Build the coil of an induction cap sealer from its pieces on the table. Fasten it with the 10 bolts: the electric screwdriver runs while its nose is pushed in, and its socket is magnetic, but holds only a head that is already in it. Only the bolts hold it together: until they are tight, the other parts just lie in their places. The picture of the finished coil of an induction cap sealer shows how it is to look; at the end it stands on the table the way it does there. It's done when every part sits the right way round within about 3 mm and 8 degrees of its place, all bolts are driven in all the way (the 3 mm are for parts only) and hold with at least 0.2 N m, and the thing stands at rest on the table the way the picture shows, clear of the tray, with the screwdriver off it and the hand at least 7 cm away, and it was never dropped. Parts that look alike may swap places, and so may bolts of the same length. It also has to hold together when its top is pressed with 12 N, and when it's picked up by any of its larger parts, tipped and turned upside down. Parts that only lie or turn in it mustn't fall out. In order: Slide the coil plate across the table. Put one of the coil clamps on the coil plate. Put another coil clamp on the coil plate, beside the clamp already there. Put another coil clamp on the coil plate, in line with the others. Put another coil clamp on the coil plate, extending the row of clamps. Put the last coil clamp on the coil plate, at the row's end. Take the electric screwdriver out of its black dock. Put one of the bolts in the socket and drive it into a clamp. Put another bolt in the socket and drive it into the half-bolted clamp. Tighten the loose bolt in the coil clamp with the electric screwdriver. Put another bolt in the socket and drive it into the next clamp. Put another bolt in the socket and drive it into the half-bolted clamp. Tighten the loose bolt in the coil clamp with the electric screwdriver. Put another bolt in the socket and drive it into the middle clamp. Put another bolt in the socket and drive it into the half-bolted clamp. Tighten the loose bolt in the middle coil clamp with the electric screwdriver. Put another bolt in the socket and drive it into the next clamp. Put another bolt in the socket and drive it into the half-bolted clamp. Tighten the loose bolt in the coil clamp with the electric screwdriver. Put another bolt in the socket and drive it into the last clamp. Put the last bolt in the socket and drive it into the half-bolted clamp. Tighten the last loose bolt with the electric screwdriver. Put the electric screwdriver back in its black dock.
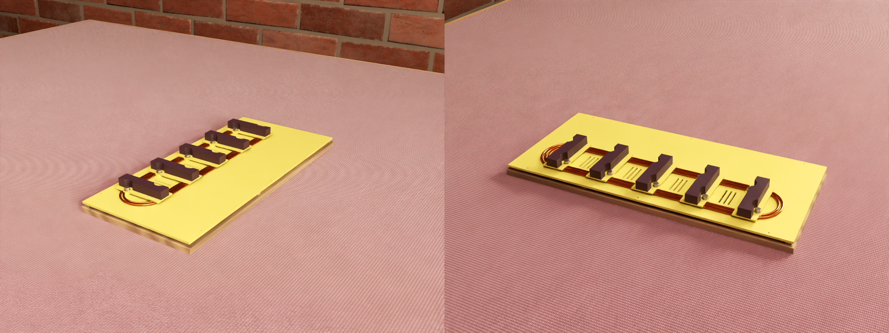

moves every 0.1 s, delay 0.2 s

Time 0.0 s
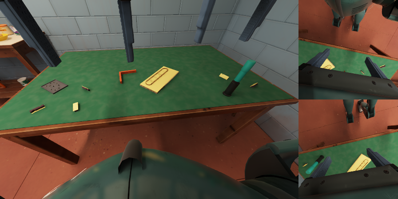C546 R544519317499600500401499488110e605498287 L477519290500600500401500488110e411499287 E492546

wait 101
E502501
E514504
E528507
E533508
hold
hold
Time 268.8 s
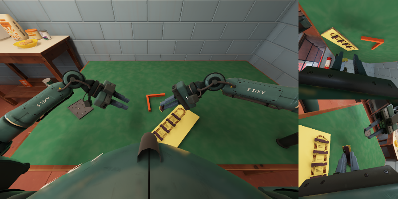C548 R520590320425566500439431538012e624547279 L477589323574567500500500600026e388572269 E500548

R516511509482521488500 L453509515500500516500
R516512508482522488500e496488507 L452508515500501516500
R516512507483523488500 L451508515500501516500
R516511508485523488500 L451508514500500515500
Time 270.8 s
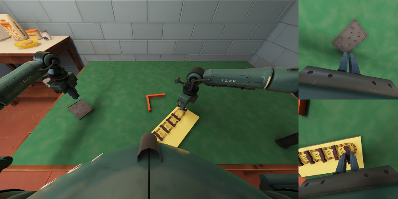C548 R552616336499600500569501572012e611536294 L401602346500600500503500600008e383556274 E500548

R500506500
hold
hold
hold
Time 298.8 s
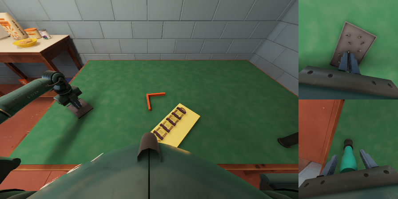C548 R665592293500600500440500580070e634539225 L389624342500600500541500591008e377563268 E500548

R500500500500500499460
R500500500500500499460
R500500500500500500460
R500500500500500500460
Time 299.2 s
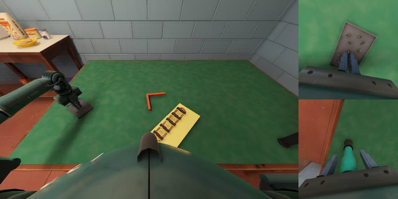C548 R665593293500600500440500580068e634539225 L389624342500600500541500591008e377563268 E500548

R500500500500500500460
R500500500500500500460
hold
hold
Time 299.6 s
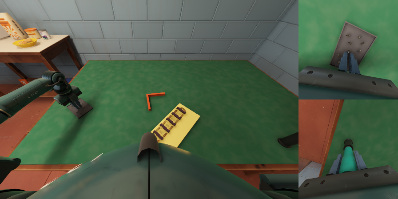C548 R665593293500600500440500580035e634539224 L389624342500600500541500591008e377563268 E500548

hold
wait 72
L500501500500499500500
L500503500
L500504500500498500500
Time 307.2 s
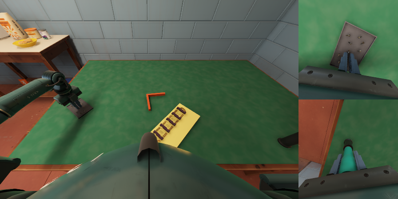C548 R665593293500600501440500580035e634539224 L389624342500600500541500591008e377563268 E500548

L500504500
L500504500
L500504500
L500503500
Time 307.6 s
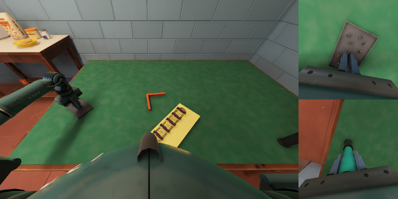C548 R665593293500600501440500580035e634539224 L389626342500600500539500592008e378563268 E500548

L500502500
hold
L500501499
hold
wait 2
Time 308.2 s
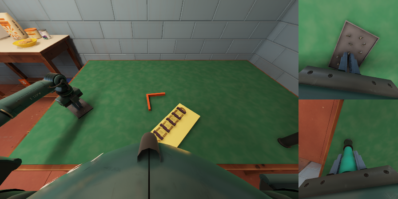C548 R665593293500600501440500580035e634539224 L389627342500600500539500592008e378564268 E500548

hold
hold
hold
L500501500500500500497
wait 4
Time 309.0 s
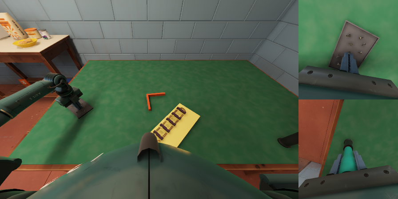C548 R665593293500600501440499580035e634539224 L389627342500600500539500592002e378564268 E500548

L500501500500500500496
hold
hold
L500501500500500500509
hold
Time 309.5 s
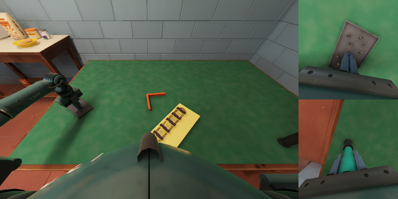C548 R665593293500600501440499580035e634539224 L389627342500600500539500592002e378564268 E500548

L500501500500500500509
hold
L500501500500500500509
hold
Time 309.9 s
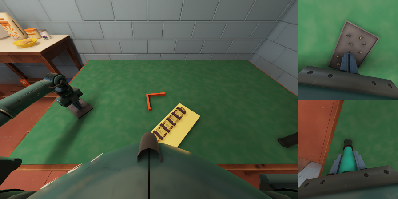C548 R665593293500600501440499580035e634539224 L389627342500600500539500592002e378564268 E500548

hold
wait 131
R501494499 L500495500
R501485499 L500487499
R500473500 L505481499500505497500
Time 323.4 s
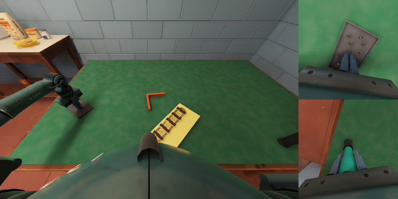C548 R665593293500600501440499580035e634539224 L389627342500600500539500592002e378564268 E500548

R499467502 L513481497500511494500
R499462501 L524487494502519490500
R499457500e501502509 L534493491503527486500
R495457501 L540496489505532483500
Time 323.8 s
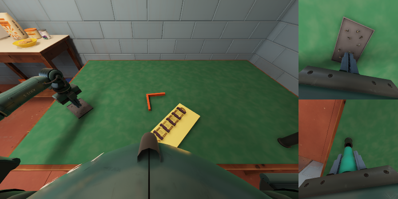C548 R665582293500600500440500580035e634538225 L393619341506600500549497587002e377562267 E500548

R488463503500499500500 L541496489507533482500
R476475504500498500500 L541495489509532482500
R462489506500497500500 L541495489511531483500
R455497507500497500500 L541495489514530483500
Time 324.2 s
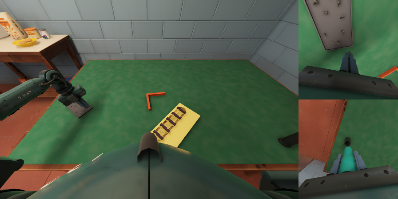C548 R663565294500600500440500580035e636539229 L413617337530595501580474554002e377563264 E500548

R452499507500497501500 L540495489516529482500
R451500507500496501500 L540495489517529482500
R452500508500496501500 L540495490519528483500
R452500508500497501500 L541494490521526483500
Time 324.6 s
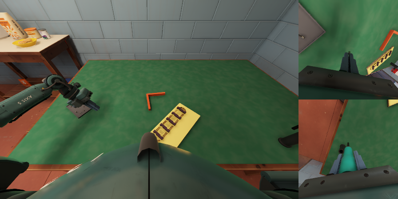C548 R644563296500600500436500577035e636539228 L430615332554584501584446507002e376565261 E500548

R451501508500497501500 L541493489523525482500
R451501507500496500500 L540493489524523482500
R452501507500496500500 L539494489525521483500
R451501508500497501500 L539494488527519483500
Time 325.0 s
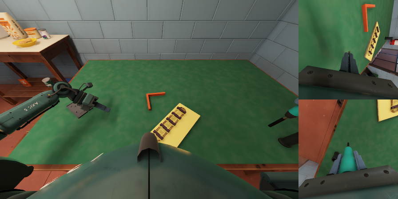C548 R623564299500600500432500573035e636538230 L448612328574567501561433457002e378571259 E500548

R451501508500497501500 L540494488529518483500e514526491
R451500508500496501500 L539493489530516483500
R452499508500496501500e497492531 L538493490530514483500
R452499508500497500500 L538494489530512483500
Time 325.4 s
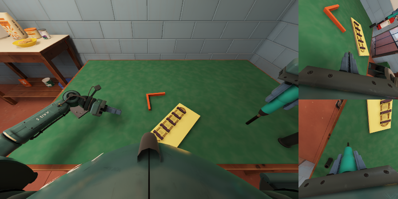C548 R600564302500600500428500570035e634536239 L464609322589546501528448419002e380579255 E500548

R451499508500497500500e492491537 L538495490530510484500
R451500508500496501500 L537496492525507487500
R453499508500496501500 L535497495517504491500
R452500507500497500500e483490541 L533501496510502494500
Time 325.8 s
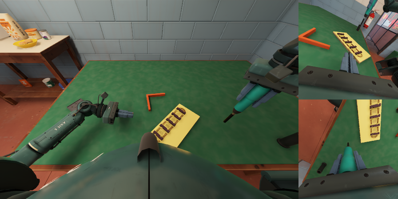C548 R579565305500600500425500566035e632535255 L480608318597523501504486401002e390593252 E500548

R452500508500497500500 L530504499505501497500
R453499508500496500500 L524503499503500499500
R452500508500496501500 L517502500
R453500507500497501500 L509502499
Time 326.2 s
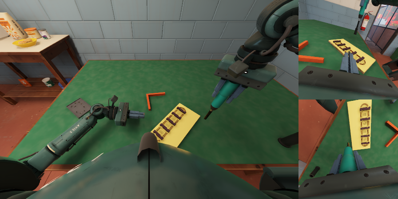C548 R558564308500600500421500562035e624529273 L494607317599515501501499400002e399600253 E500548

R453500507501497501500e467490535
R453500507501497500500
R452499508500496500500
R451500508500496500500
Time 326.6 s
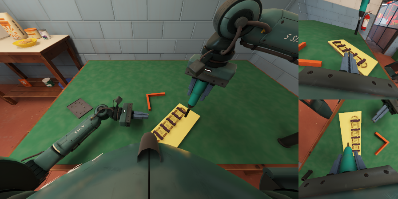C548 R538565311500600500418500558035e611526289 L498608317599516501501500400002e402601254 E500548

R452500507500497501500
R454499507500497501500e459493520
R455499507501497500500
R460499506501497500500
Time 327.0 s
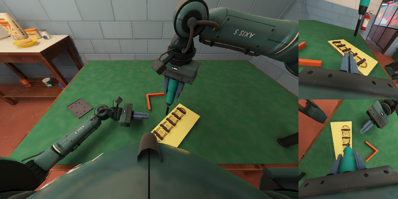C548 R517566314500600499416500554035e592524302 L498608317599516501501500400002e402601254 E500548

R466499505500497501500
R476499504500498501500
R484499502
R491499501
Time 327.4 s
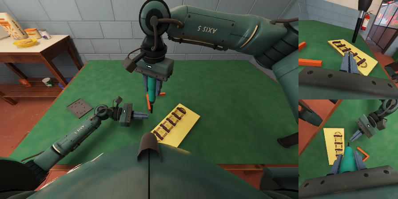C548 R500566317500600499413500550035e576522308 L498608317599516501501500400002e402601254 E500548

hold
hold
hold
R500499500500499500500
hold
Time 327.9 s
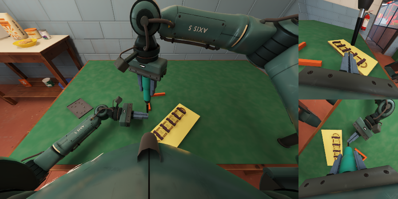C548 R497566317500600500413500550035e571522309 L498608317599516501501500400002e402601254 E500548

hold
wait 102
R500501500
R500504501
R501507501
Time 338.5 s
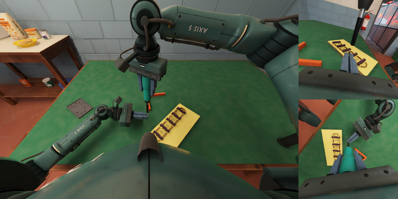C548 R497566317500600500413500549035e571522309 L498608317599516501501500400002e402601254 E500548

R501508501
R501508501
R500507500
R500506500
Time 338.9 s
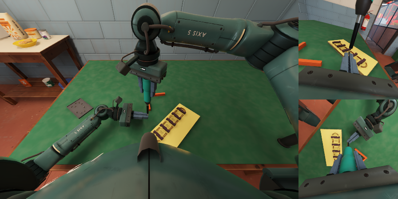C548 R497569317500600500413500549035e572523309 L498608317599516501501500400002e402601254 E500548

R500504500
R500503500
R500502500
R500503500
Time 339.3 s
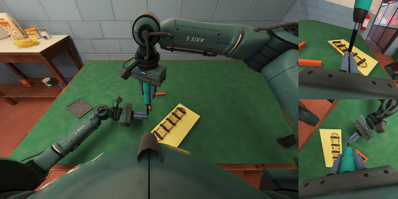C548 R497572318500600500413500549035e572525310 L497608317599516501501500400002e402601254 E500548

R500504500 L500498500500500500509
R500504500
R500504500
R500504500
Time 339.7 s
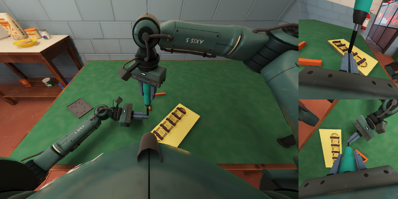C548 R497573318499600500413500549035e572526310 L497609317599517501501500400003e401601254 E500548

hold
L501497500500500497500
L501498500500500495500
L501498500500501494500
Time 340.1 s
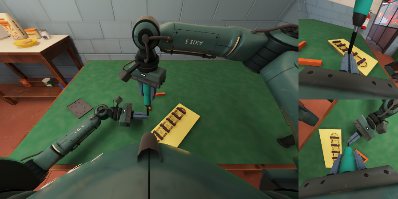C548 R497573317500600500413500549035e572526310 L497609317599517501501500400003e401601254 E500548

L501498500500501493500
L501498500500500493500
L501498500500500493500
L501498500500500495500
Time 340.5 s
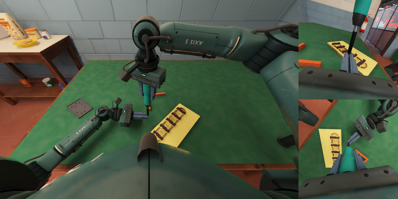C548 R497573318500600500413500549035e572526310 L498608317600509500500500400002e404603253 E500548

hold
hold
hold
Re499519503 Le496498502
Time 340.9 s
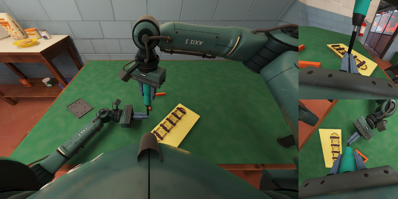C548 R497573318500600500413500549035e572526310 L498608317600503501501499400002e406604251 E500548

hold
L500499500
hold
hold
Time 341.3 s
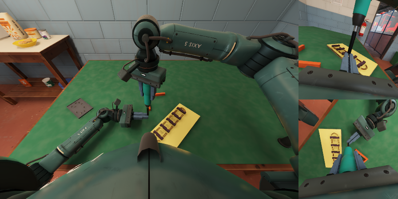C548 R497573318500600500413500549035e571530310 L498608317600503501501499400002e405604252 E500548

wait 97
L500499499500500499515
L500499499500500499507
hold
R500502499
R500497499
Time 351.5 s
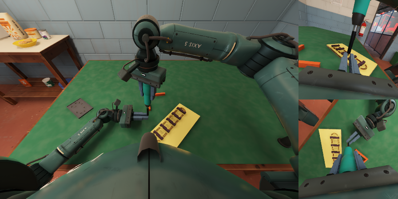C548 R497573318500600500413500549035e571530311 L498608317600503501501499400009e405604252 E500548

R501489499
R507487501
R516490505500501500500 L500501500
R528497509 L498503499500500501500
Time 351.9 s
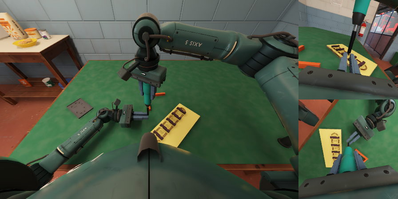C548 R497571317500600500413500549035e571529310 L498608317600502501501500400009e405604252 E500548

R537504512 L495506498500500502500
R543508513 L503508493501502507500
R544508514 L521508487503505514500
R545508514 L536507481504507519500
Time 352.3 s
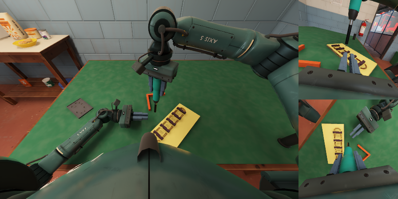C548 R508570321499600500413500550035e581530308 L497609317600504501501500400009e404604251 E500548

R544508514 L542506479504508521500
R544508514 L543505478504510522500
R543507515 L542505477504511522500
R541507514 L541505478503511521500
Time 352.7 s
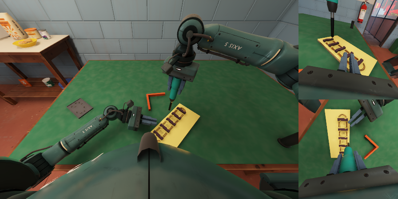C548 R528574327499600500413500550035e597534301 L510612309595529492490503401009e404600261 E500548

R538508512 L538504479502511519500e542494536
R530511510 L531507483501509515500
R518514506 L520512489501506509500
R508515503 L509515494501504505500
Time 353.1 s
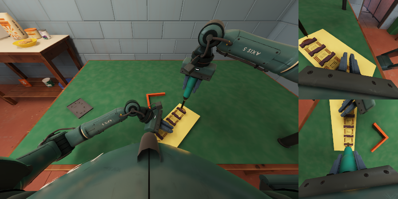C548 R545578334500600500413500549035e608537293 L528614300580557479473502404009e418597279 E500548

R502512501 L503514497
R500508500 L501509500
R500503500 L500505500
hold
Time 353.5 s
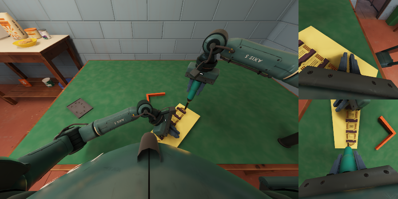C548 R551584335500600500413500550035e610539291 L534619297572564474467500406009e426596282 E500548

hold
hold
hold
hold
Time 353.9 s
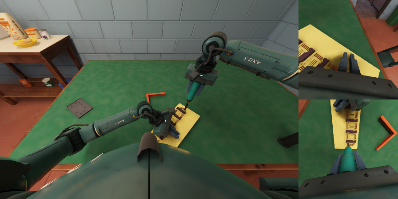C548 R551585336500600500413500550035e610540291 L534621297573564475467500406009e426597282 E500548

hold
hold
hold
hold
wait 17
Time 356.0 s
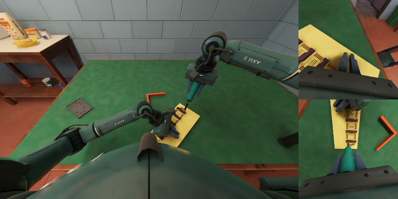C548 R551585336500600500413500550035e610540291 L534621297573564475467500406009e426597282 E500548

hold
hold
hold
hold
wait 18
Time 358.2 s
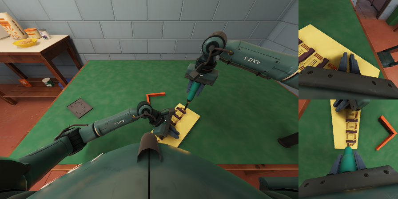C548 R551585336500600500413500550035e610540291 L534621297573564475467500406009e426597282 E500548

hold
hold
hold
hold
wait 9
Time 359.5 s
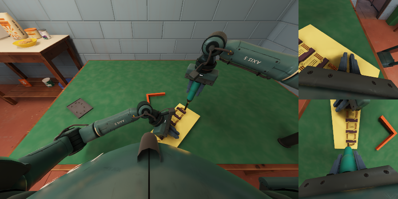C548 R551585336500600500413500550035e610540291 L534621297573564475467500406009e426597282 E500548

hold
hold
hold
hold
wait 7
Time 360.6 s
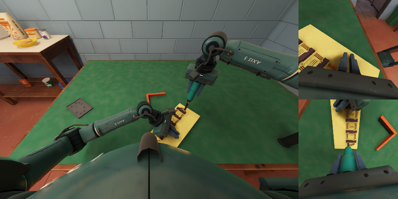C548 R551585336500600500413500550035e610540291 L534621297573564475467500406009e426597282 E500548

hold
hold
hold
hold
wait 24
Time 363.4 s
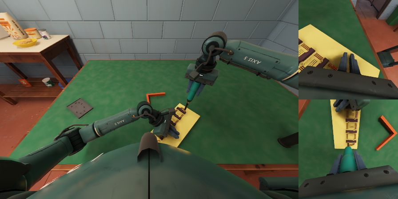C548 R551585336500600500413500550035e610540291 L534621297573564475467500406009e426597282 E500548

hold
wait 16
R500500500 L500501500
R500502500 L500502500
R501504501 L500503500
